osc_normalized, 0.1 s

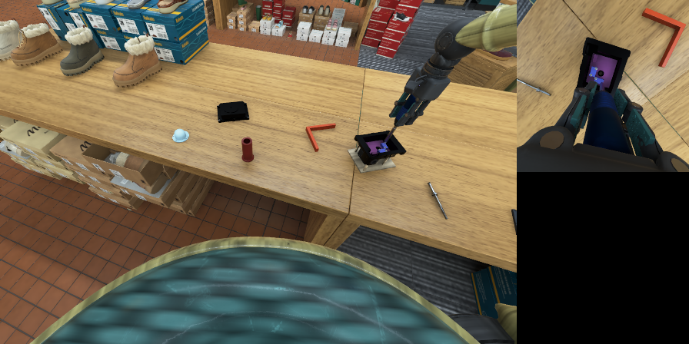R 707 -436 197, 1 2 -100, 97 24 2, 31. Base. Camera 124 3 653, 59 3 -81, 6 -100 0

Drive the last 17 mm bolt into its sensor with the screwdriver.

[0.001, -0.002, -0.005, 0.000, 0.000, 0.000, 1.00, 0.000, 0.000, 0.000]
